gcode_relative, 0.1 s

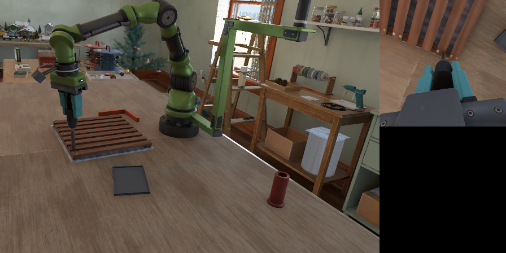R 437 109 150, -10 -7 -99, -59 81 0, 31. Camera 584 1042 476, -49 -80 -36, -87 48 11

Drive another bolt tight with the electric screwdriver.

G91 G1 X0.0 Y0.0 Z0.0 A0.0 B0.0 C0.0 S0.0
